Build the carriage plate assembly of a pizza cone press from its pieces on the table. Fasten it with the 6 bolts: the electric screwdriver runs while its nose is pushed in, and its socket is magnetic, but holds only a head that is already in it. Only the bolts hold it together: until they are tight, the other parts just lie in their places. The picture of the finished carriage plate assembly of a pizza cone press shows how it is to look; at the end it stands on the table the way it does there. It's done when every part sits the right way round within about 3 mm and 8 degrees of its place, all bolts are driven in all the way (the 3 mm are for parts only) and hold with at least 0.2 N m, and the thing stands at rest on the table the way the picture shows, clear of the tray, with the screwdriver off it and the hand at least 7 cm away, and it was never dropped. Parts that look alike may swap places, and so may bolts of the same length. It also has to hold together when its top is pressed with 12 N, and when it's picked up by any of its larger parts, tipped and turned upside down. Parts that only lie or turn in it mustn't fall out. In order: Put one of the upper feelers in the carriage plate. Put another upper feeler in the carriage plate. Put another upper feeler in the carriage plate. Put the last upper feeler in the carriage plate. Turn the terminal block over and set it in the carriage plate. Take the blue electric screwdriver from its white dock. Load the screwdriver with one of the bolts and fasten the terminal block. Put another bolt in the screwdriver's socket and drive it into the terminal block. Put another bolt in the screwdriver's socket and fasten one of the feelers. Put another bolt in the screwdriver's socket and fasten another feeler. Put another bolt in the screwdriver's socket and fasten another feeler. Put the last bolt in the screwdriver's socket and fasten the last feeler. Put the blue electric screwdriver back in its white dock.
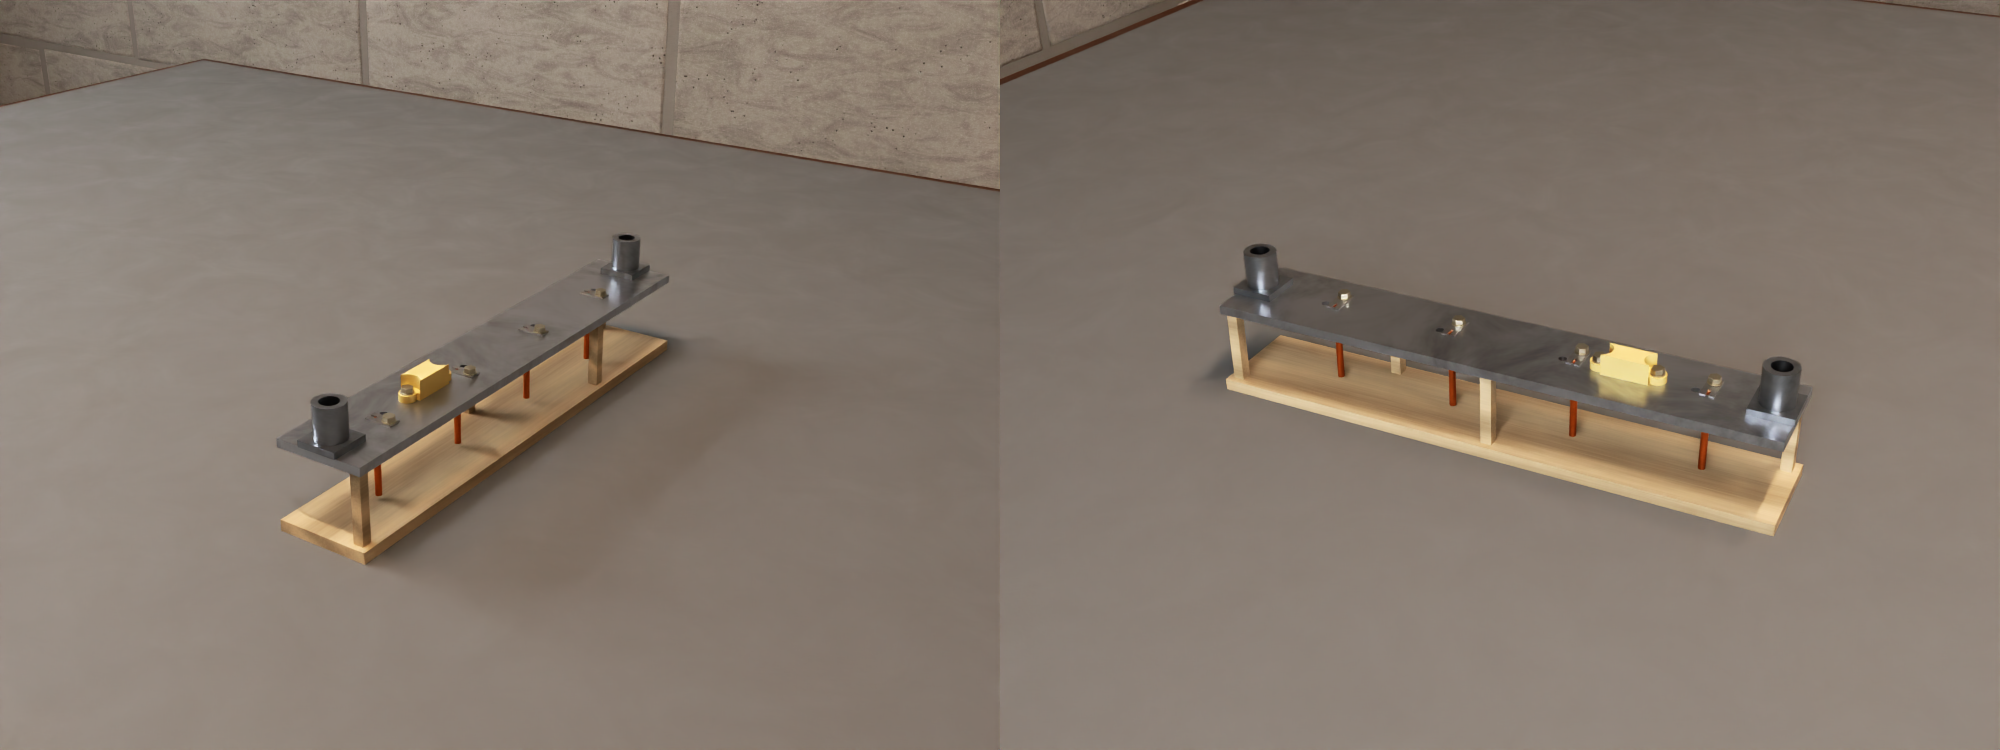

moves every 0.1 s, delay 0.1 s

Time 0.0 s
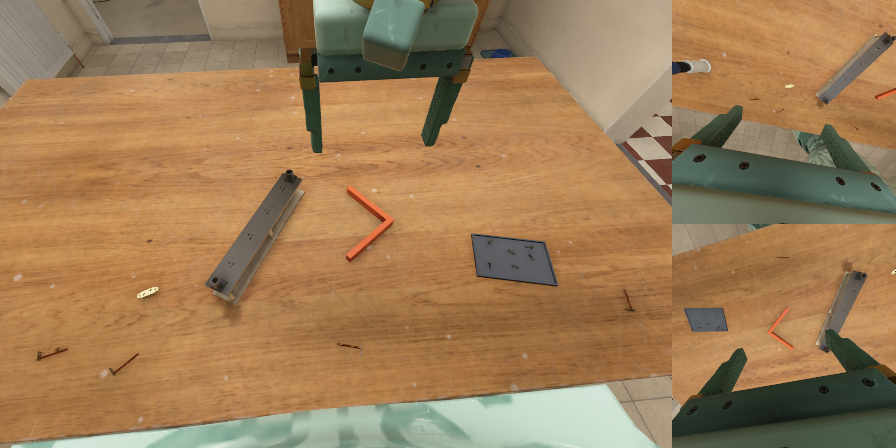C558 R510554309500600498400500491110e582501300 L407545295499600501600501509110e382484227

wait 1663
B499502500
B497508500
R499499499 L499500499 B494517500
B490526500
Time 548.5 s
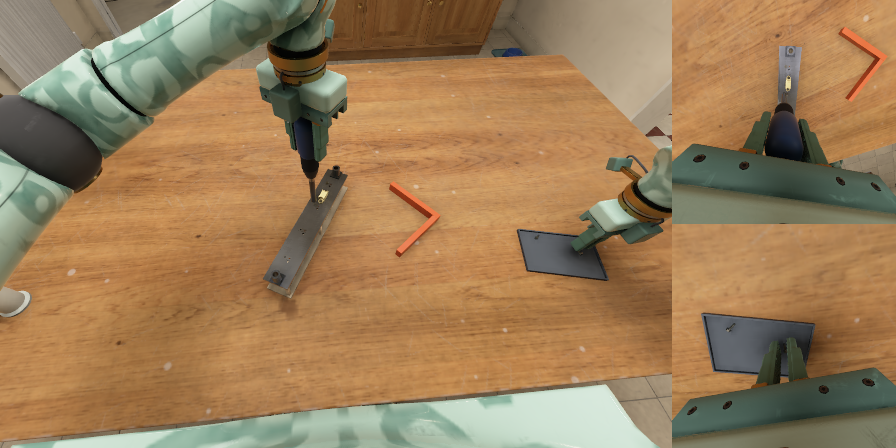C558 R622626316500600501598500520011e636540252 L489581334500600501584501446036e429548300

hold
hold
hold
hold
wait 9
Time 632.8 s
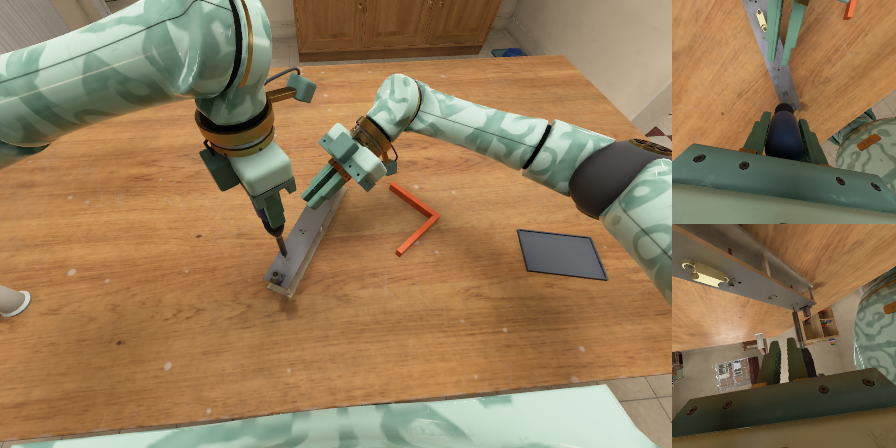C558 R487598322431553451558500418011e583564303 L477581305501600501559500419036e407544294

hold
hold
hold
hold
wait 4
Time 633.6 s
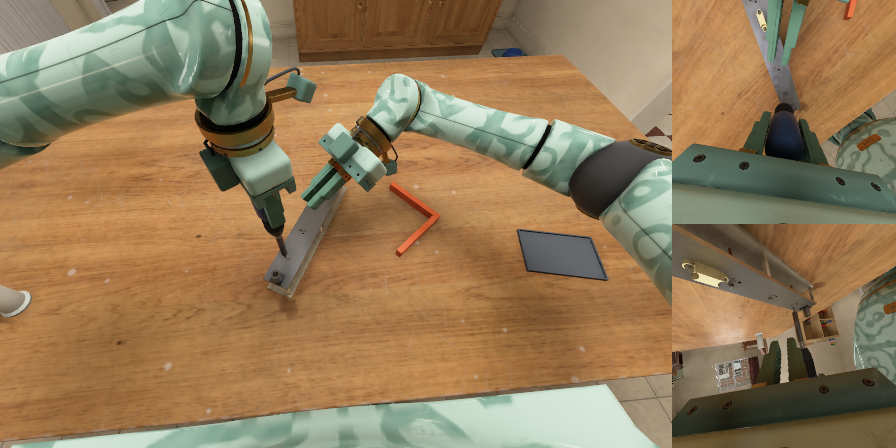C558 R487598322431553451558500418011e583564303 L477581305501600501559500419036e407544294

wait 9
L500499500
L499500500
hold
hold
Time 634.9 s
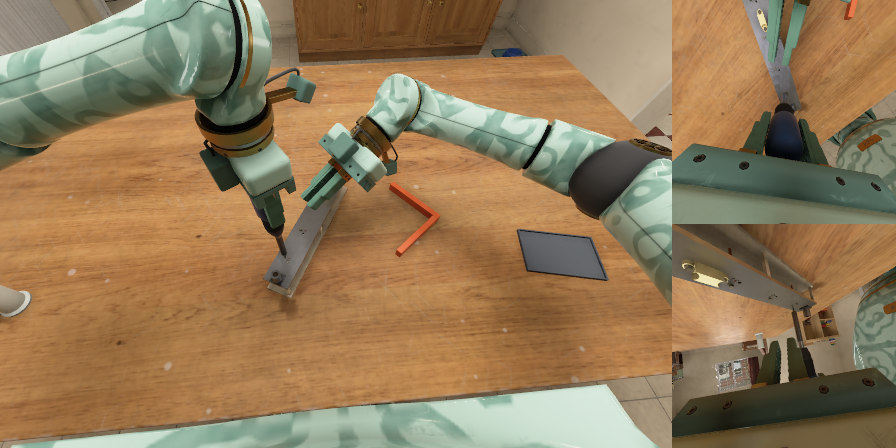C558 R487598322431553451558500418011e583564303 L477582305501600501559500419036e407544294

L500500499
hold
L500501499
Le502505500
L501500499
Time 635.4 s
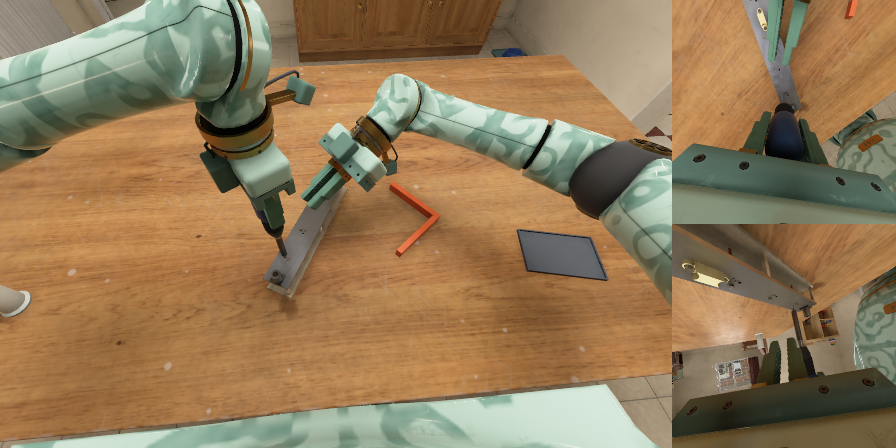C558 R487598322431553451558500418011e583564303 L477582305501600501559500419036e407545294

hold
hold
hold
hold
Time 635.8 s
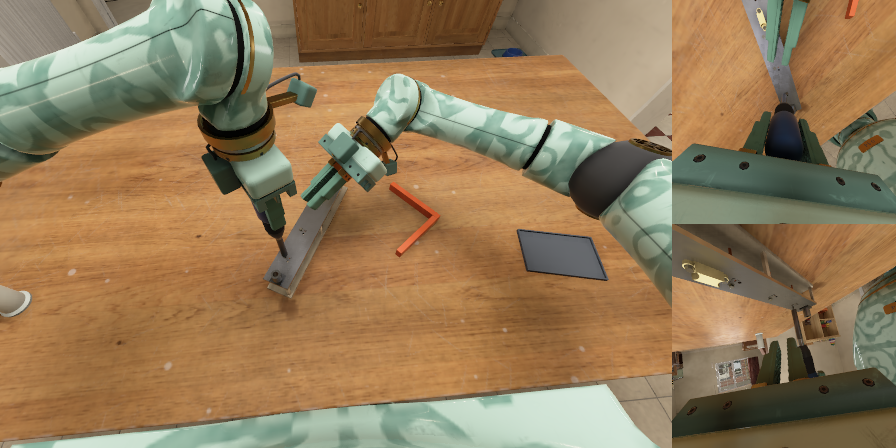C558 R487598322431553451558500418011e583564303 L477583305501600501559500419036e407546294

hold
hold
hold
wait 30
L500499500
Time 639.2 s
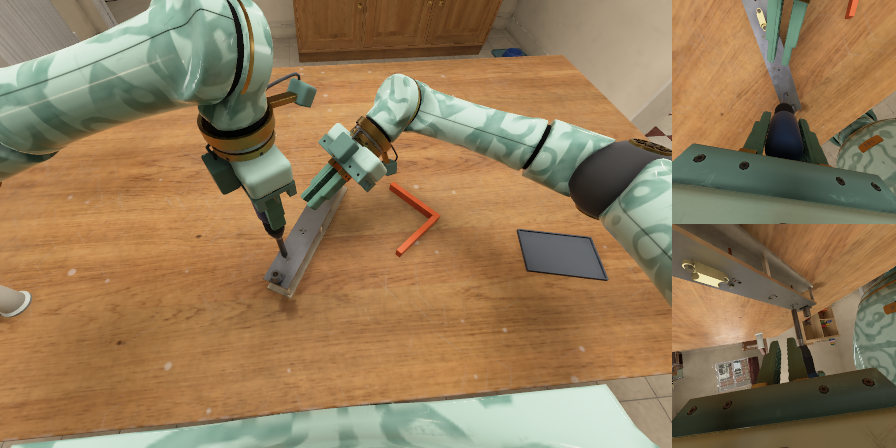C558 R487598322431553451558500418011e583564303 L477583305501600501559500419036e407546294

L500500500
hold
L500500499
L500500499
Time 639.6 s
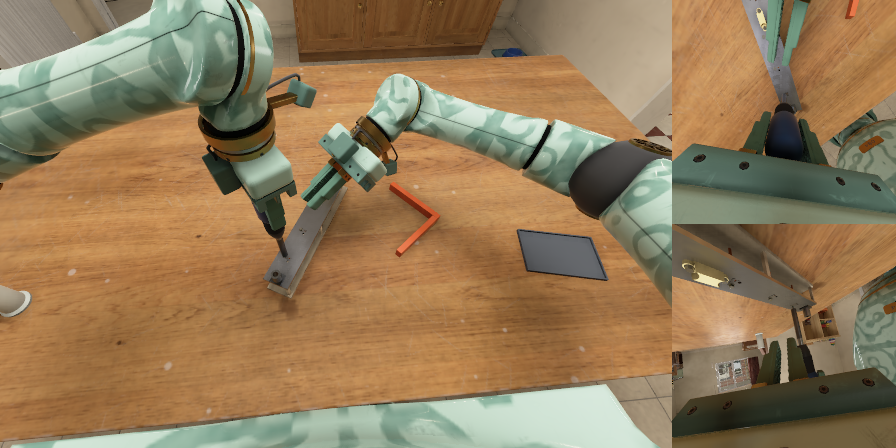C558 R487598322431553451558500418011e583564303 L477583305501600501559500419036e407547294

L500500499
L500500499
L500500499
hold
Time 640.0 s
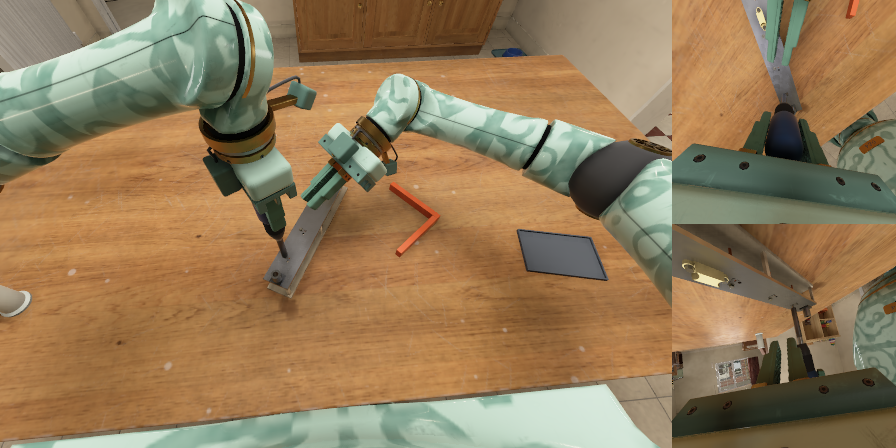C558 R487598322431553451558500418011e583564303 L477584305501600501559500419036e407547294

hold
hold
hold
hold
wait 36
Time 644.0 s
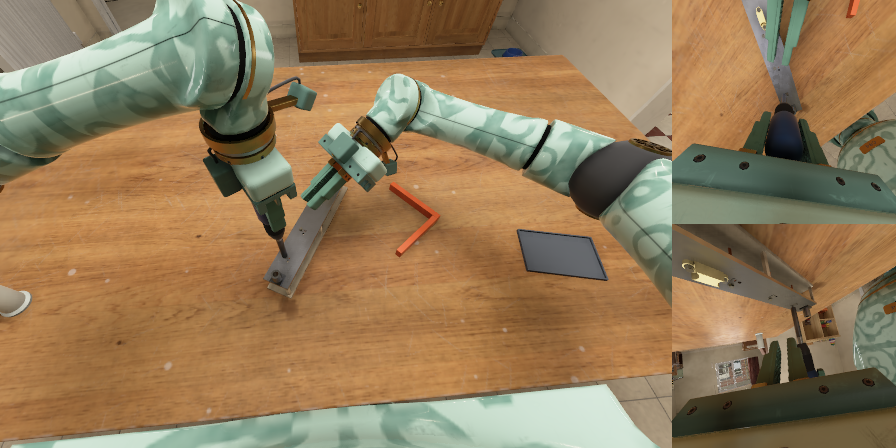C558 R487598322431553451558500418011e583564303 L477584305501600501559501419036e407547294

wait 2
L500500500
L500501500
L500503499
L500505499
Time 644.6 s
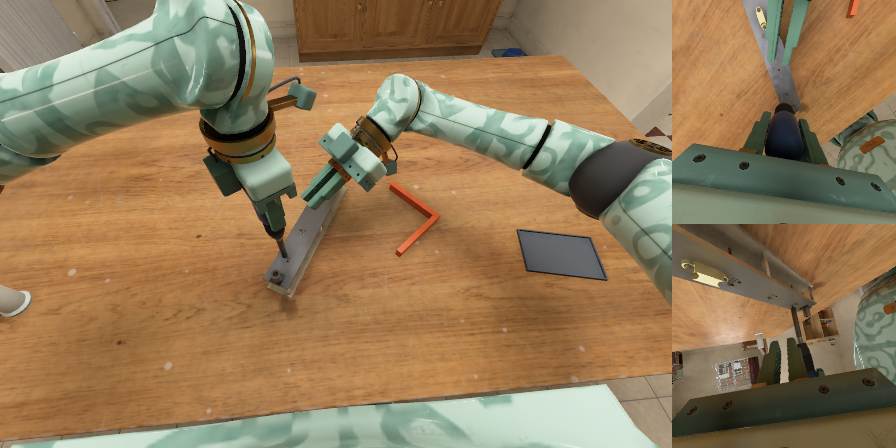C558 R487598322431553451558500418011e583564304 L477584305501600501559500419036e407547294

L500505499
L500504500
hold
hold
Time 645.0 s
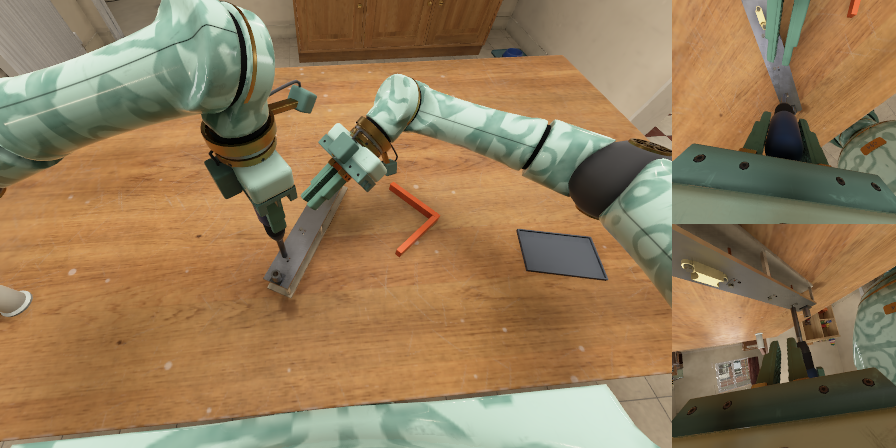C558 R487598322431553451558500418011e583564304 L477585305501600501559500419036e407548294

L500504499
hold
hold
hold
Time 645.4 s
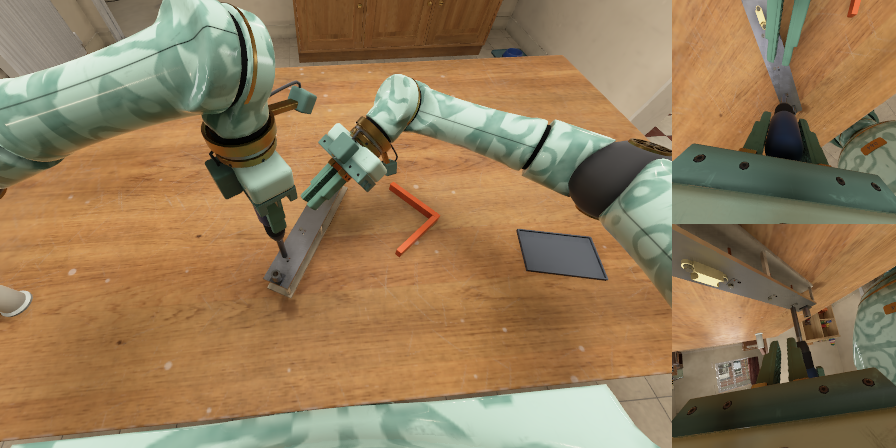C558 R487598322431553451558500418011e583564304 L477585305501600501559501419036e407548294

hold
hold
hold
hold
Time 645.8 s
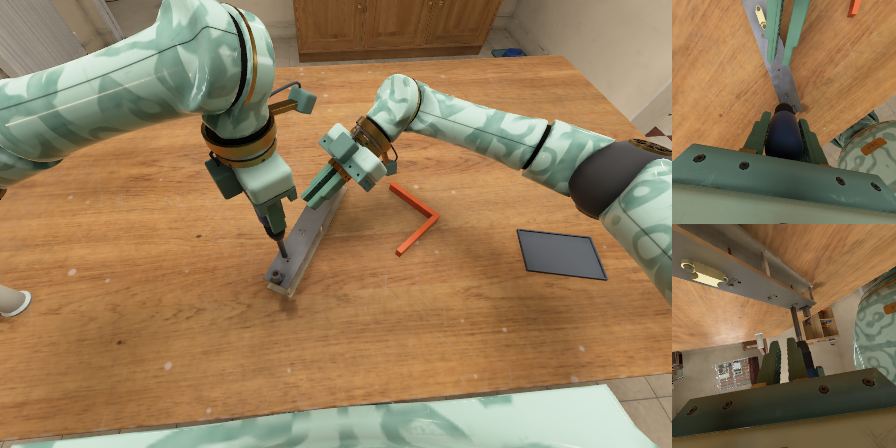C558 R487598322431553451558500418011e583564304 L477585305501600501559501419036e407548294

L500504500
hold
hold
hold
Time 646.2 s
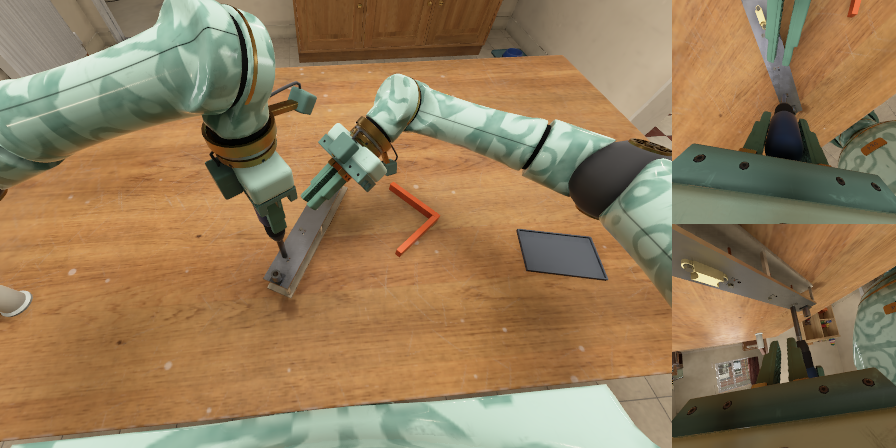C558 R487598322431553451558500418011e583564304 L477585305501600501559500419036e407548294

hold
R499501499500500499500
R498503498501500498500
R497507496502500497500 L500504499
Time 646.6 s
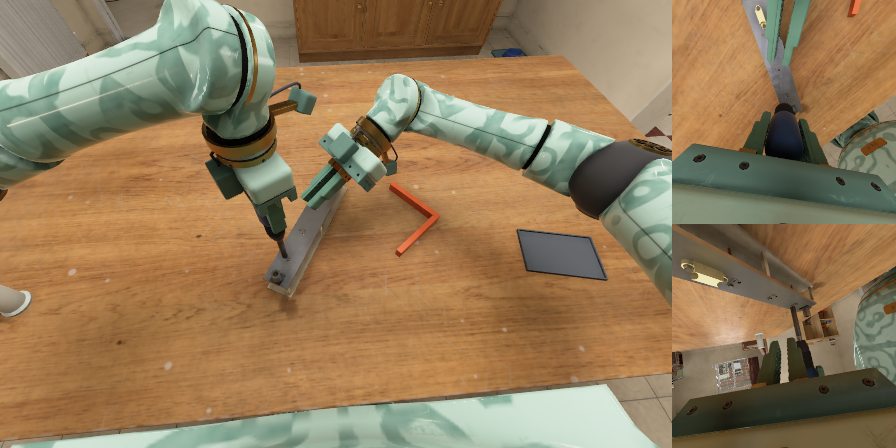C558 R487598322431553451558500418011e583564304 L477585305501600501559500419036e407548294

R495510494503500496497
R493513492504500495500
R493515491505500494494
R493516491505500494500
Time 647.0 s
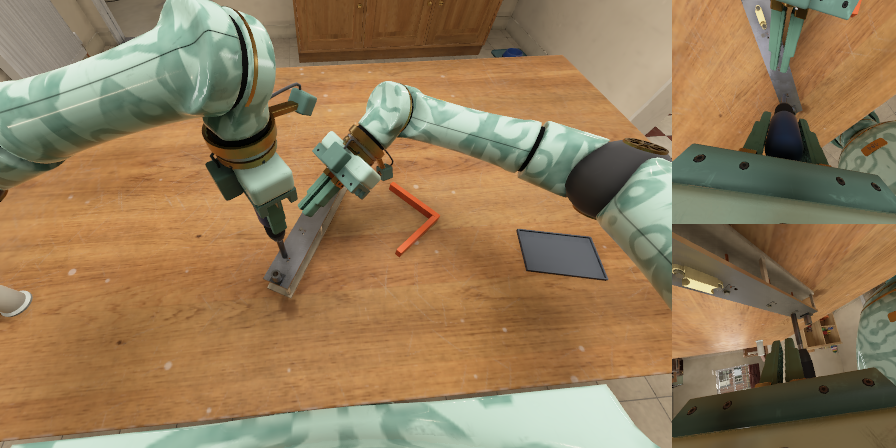C558 R485602319434559453558500418005e582564304 L477586305501600501559501419036e407549294

R493516491504500494500
R493515492504500494500
R494515494504500495500 L500504500
R496514496503500497500
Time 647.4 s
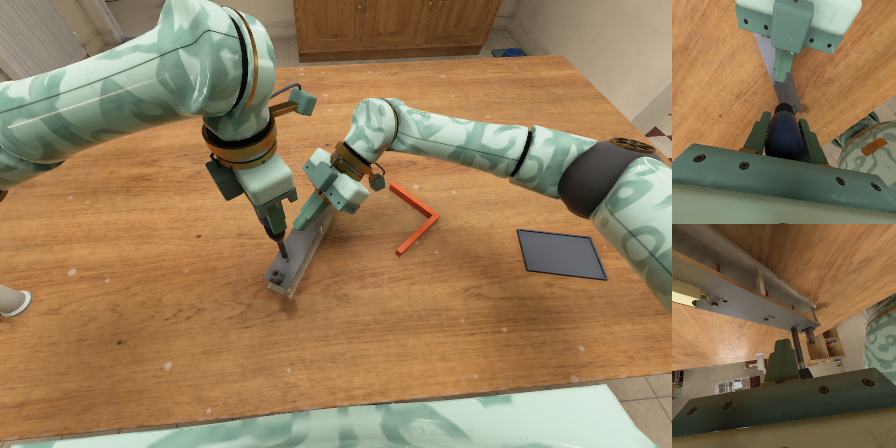C558 R482609316440568457558500418000e579564305 L477586305501600501559501419036e407549294

R497513497501500498500
R499512498
R500510499
R500507500
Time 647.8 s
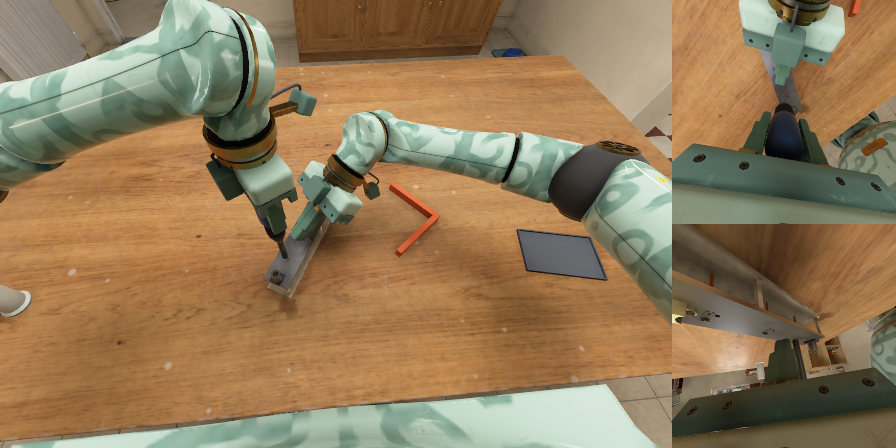C558 R481614314442571459558500419000e577566304 L477586305501600501559500419036e407549294

R500504500
R500502500
hold
hold
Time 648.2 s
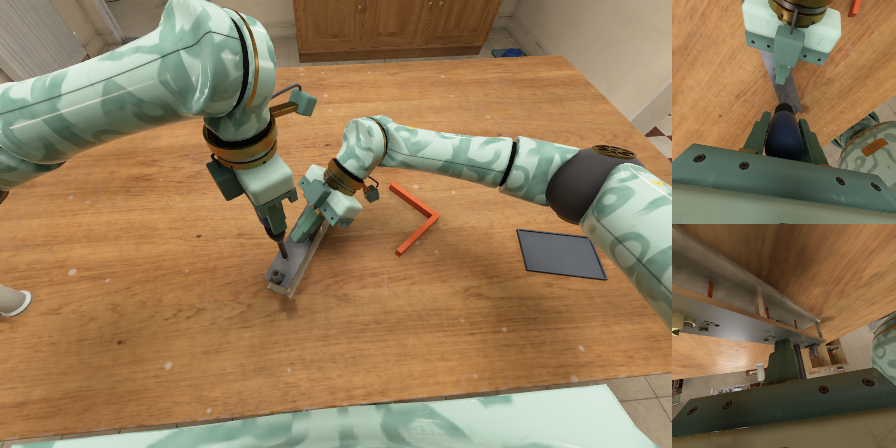C558 R481616314442570459558500418000e577567304 L477586305501600501559501419036e407549294

hold
hold
hold
hold
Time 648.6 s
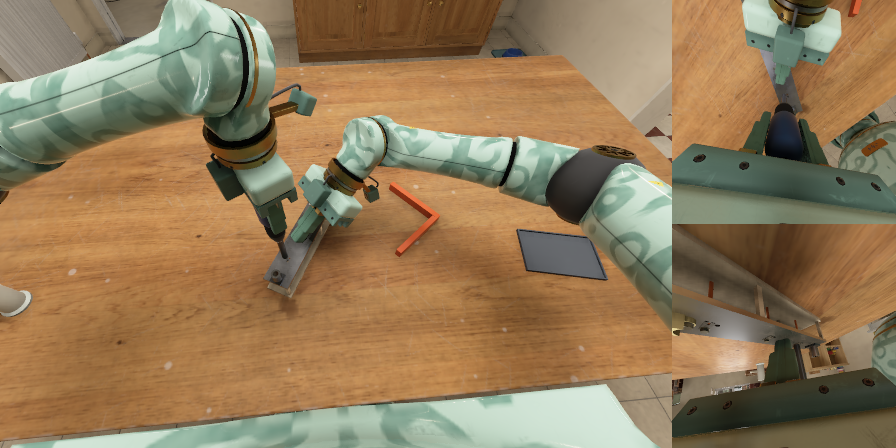C558 R481616314442570459558500418000e577567304 L477586305501600501559500419036e407549294

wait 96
L500502499
L500499499
L500497500
L500494500
L500491500
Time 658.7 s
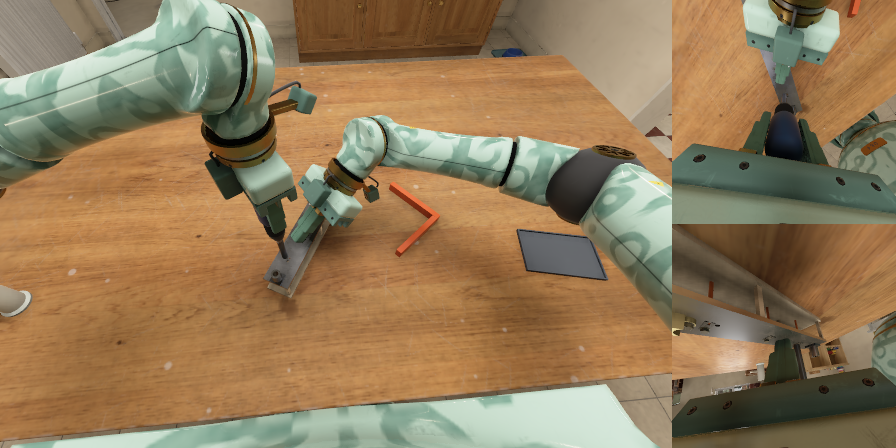C558 R481616314442570459558500418000e577567304 L477585305501600501559501419036e407548294

R501500499 L498488499
R501497499 L494488498
R504491500 L485490497
R510484501501500499500 L474492496
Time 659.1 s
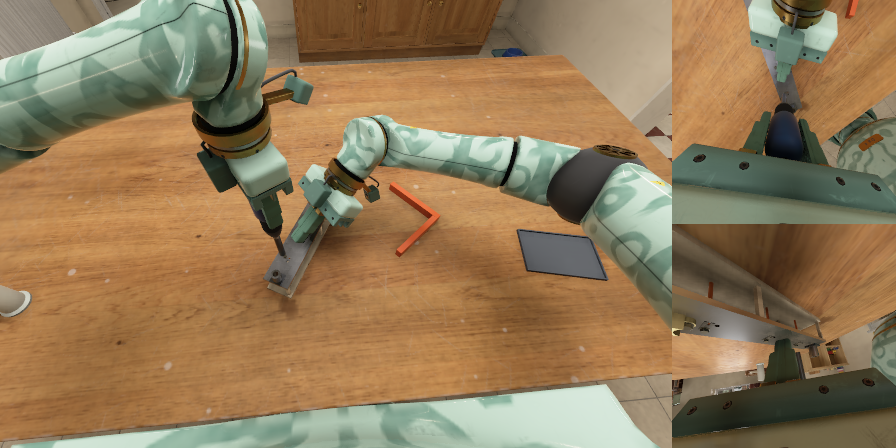C558 R481616314442570459558500418000e577566304 L476581305501600501559500419036e406544294

R519479502501500499514 L463493494e468500481
R527477504501500499510 L455493493
R534477505501500499518 L450494492
R537477505 L449495492
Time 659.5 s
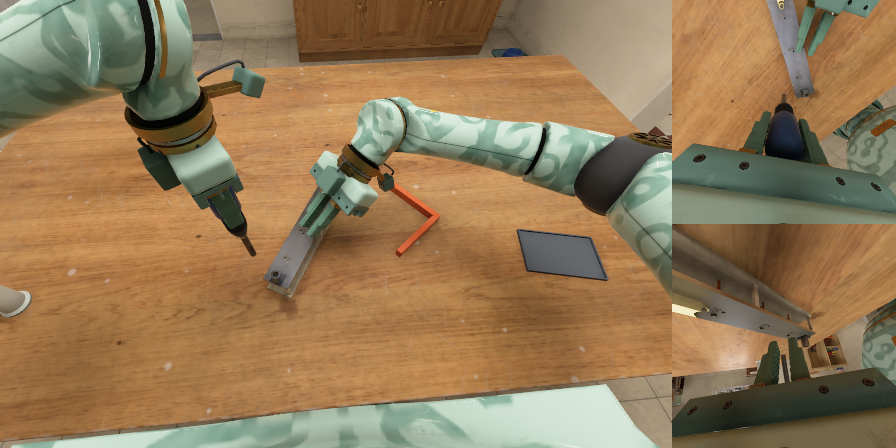C558 R488608315443572460557500418010e585561304 L461578303502600502558500419036e393544286

R539477505500499499533 L448495491e463500462
R539477504500499498500 L447494492
R539477504501499498518 L447494492
R539477504 L447493492
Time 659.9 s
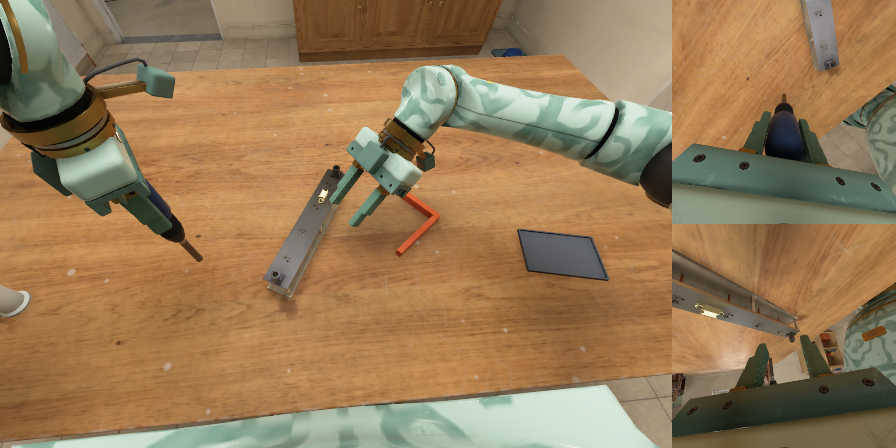C558 R504598317444573461558500418045e597554300 L440576299502600502558500419036e377543269

R539478504500500499507 L447493492
R539477505500500498500 L447494492
R537479505 L447494492
R533480504501499499500 L447494492
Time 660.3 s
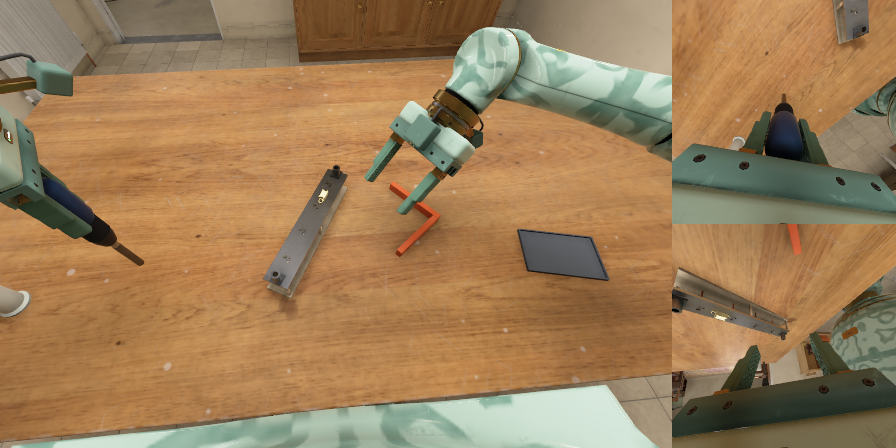C558 R521588320445575462557500418070e608547295 L418574296502600502558500419036e366541250

R526485503501499499500 L448494492
R518490502 L447494491
R510494501 L447494491
L448494492
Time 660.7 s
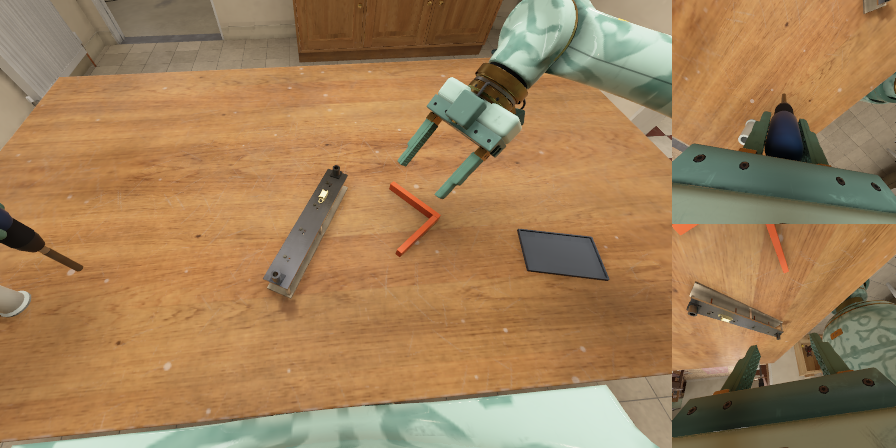C558 R532582321447576463558501418070e614543291 L396572293502600502558500419036e362538232

L448493492
L448494492
L448495493
L450496493
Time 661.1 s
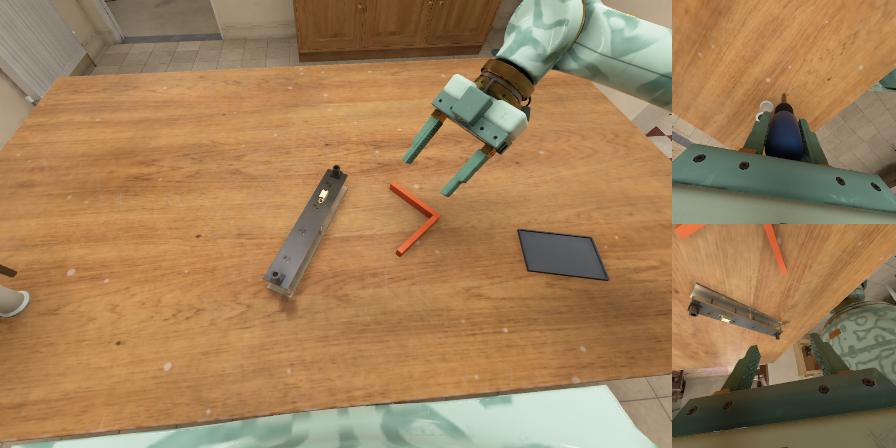C558 R533581321447576462558500419070e614542290 L374569290502600501558500419036e362534221

L458500494
L469506495
L480514497
L490521499
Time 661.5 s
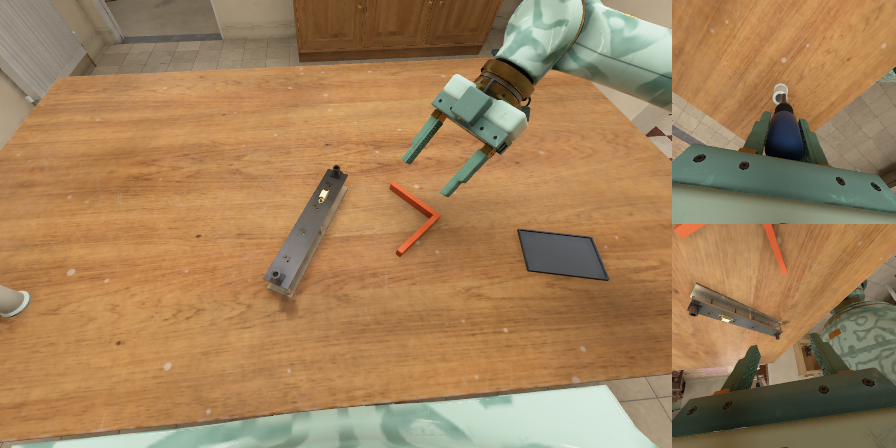C558 R533581321447576462558500419070e614542290 L356570287501600502558500419036e362533218

L497526499
L501527499
L501527499
L501527499
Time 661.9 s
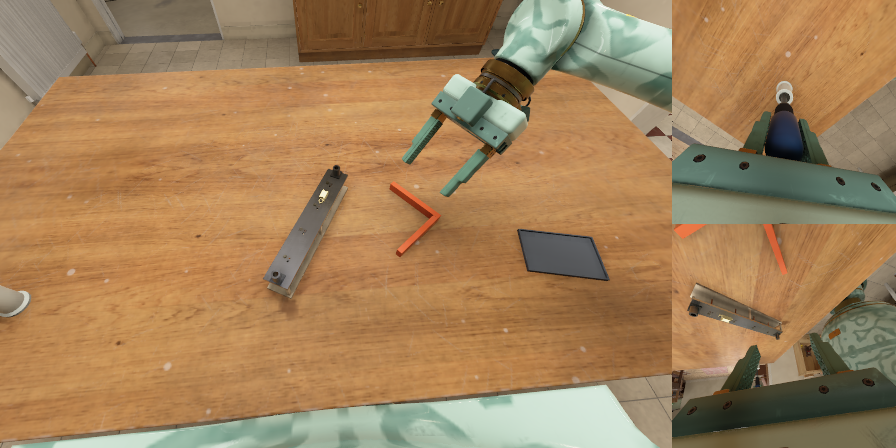C558 R533581321447576462558500419070e614542290 L354581287501600502558501419036e362532216

L501525499
L501522499
L500517499
L500511499
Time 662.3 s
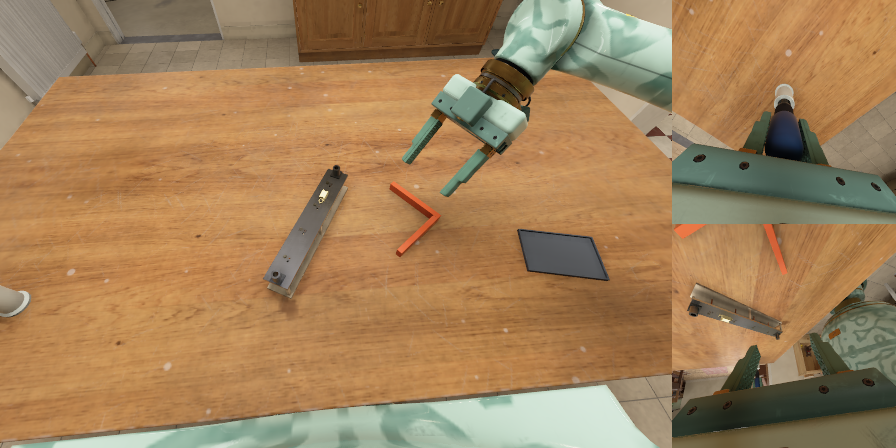C558 R533581321447576462558500419070e614542290 L354592287501600502558501419036e362533216

L501505499
L501501499
hold
hold
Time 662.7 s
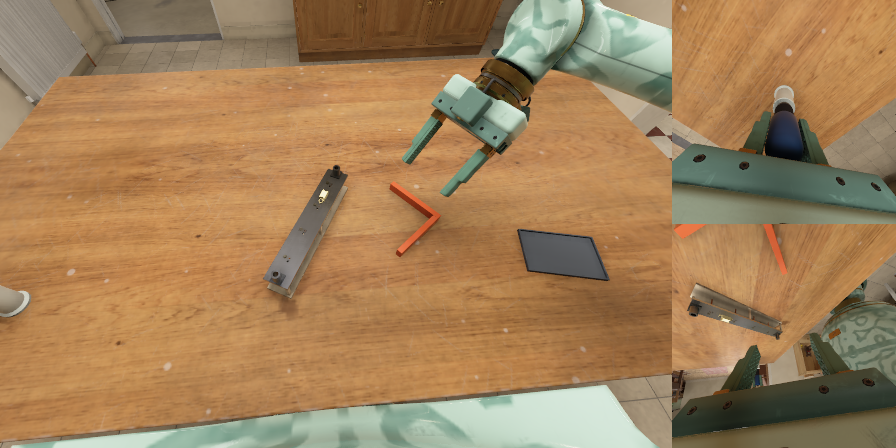C558 R533581321447576462558500419070e614542290 L354595287501600502558501419036e362533216

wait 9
L500499500499500500525
hold
L500499500500500500500
L500500499
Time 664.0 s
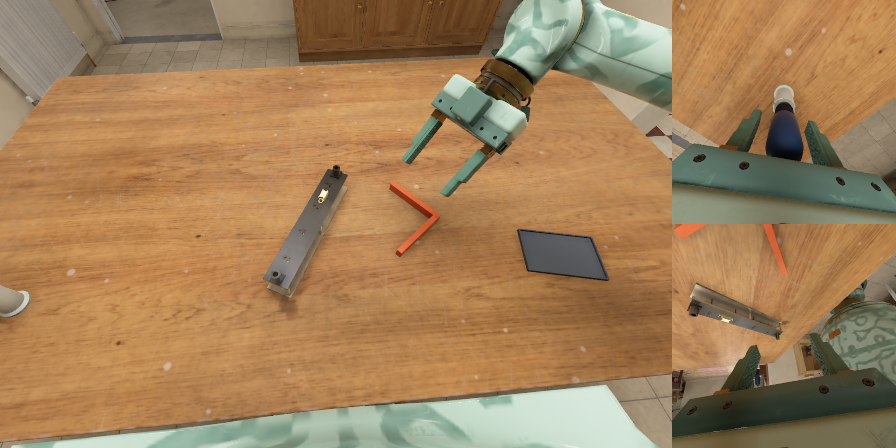C558 R533581321447576462558500419070e614542290 L353595287501600501559500419061e362533217

hold
L500497499
L501494500
L501487500
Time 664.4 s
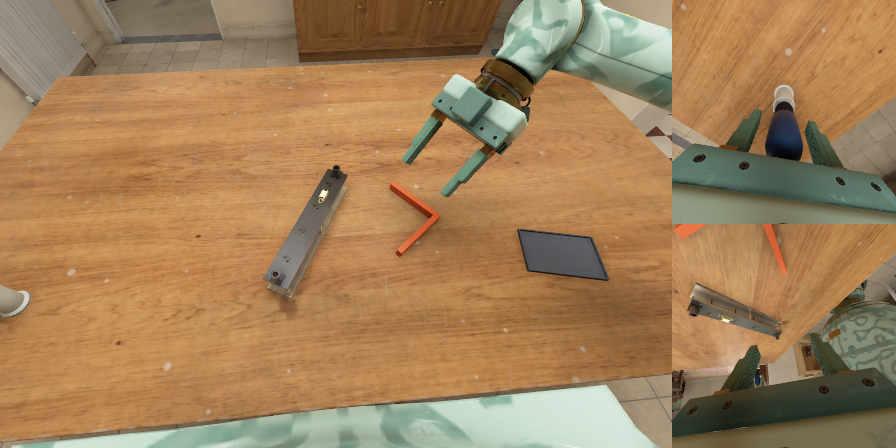C558 R533581321447576462558500419070e614542290 L353595287501600501559500419061e362533216

L500480500
L500473499
L500469499
L500470500501500500500
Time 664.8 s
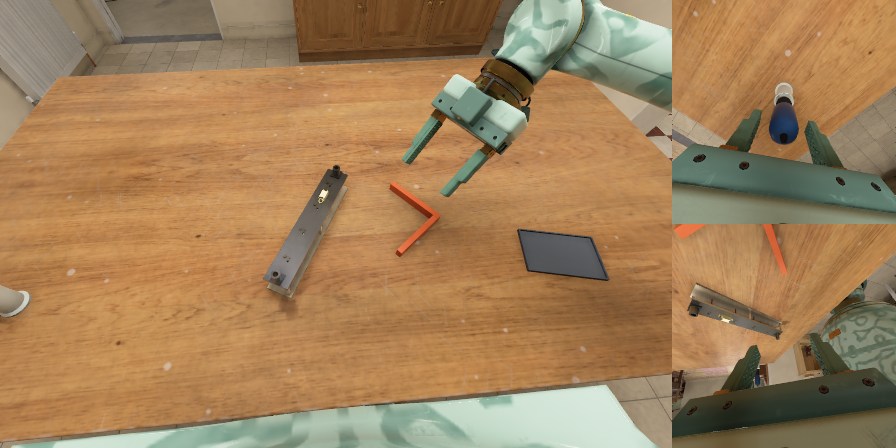C558 R533581321447576462558500419070e614542290 L354586287501600501559500419061e362532216

L500473500
L500480500
L500487500
L500493500
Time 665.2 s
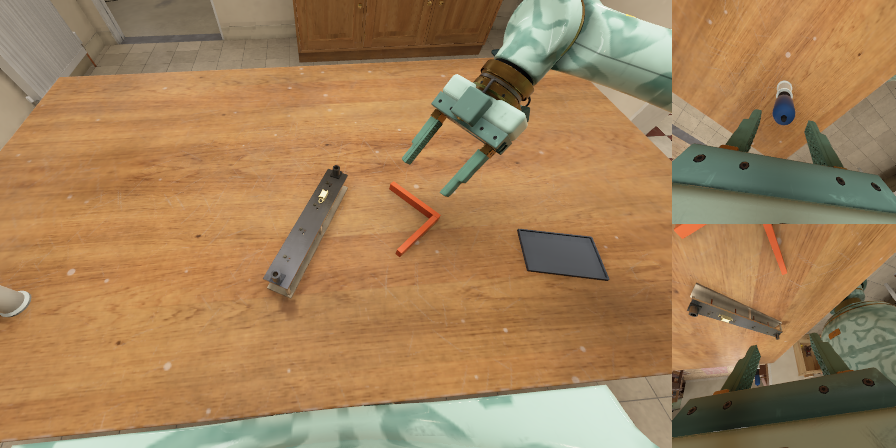C558 R533581321447576462558500419070e614542290 L354576287501600502558501419061e362532216

hold
hold
hold
hold
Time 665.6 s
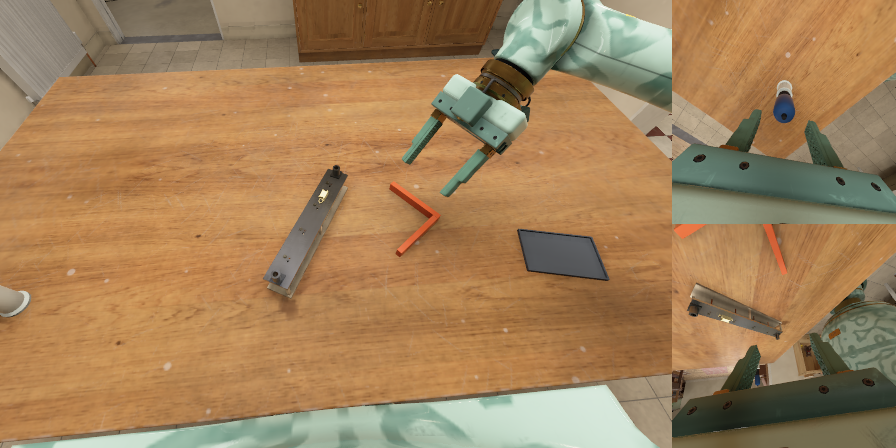C558 R533581321447576462558500419070e614542290 L353574287501600502558501419061e362532217

hold
hold
hold
hold
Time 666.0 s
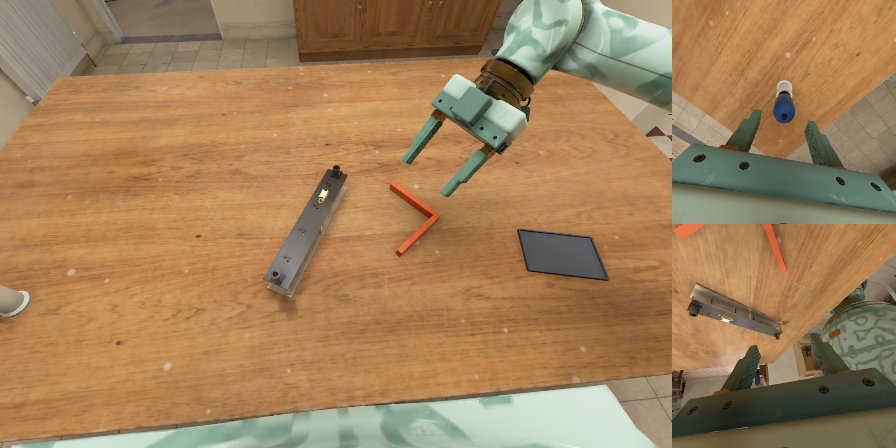C558 R533581321447576462558500419070e614542290 L354574287501600502558501419061e362532217

hold
hold
hold
hold
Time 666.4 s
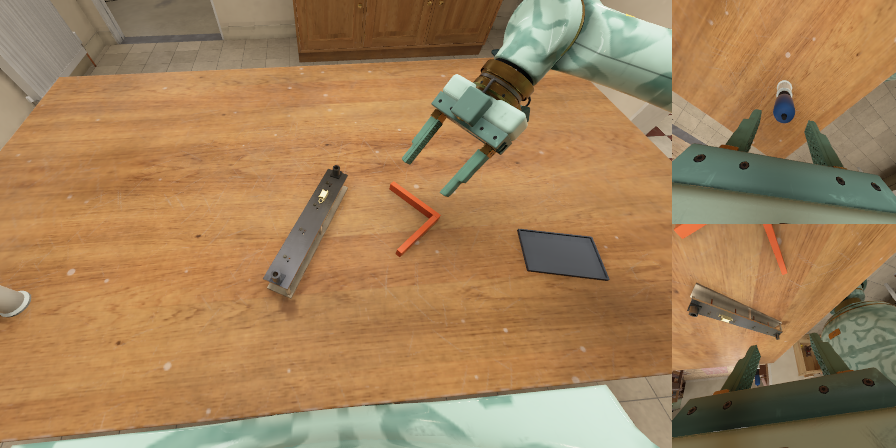C558 R533581321447576462558500419070e614542290 L354574287501600502558501419061e362532217

done
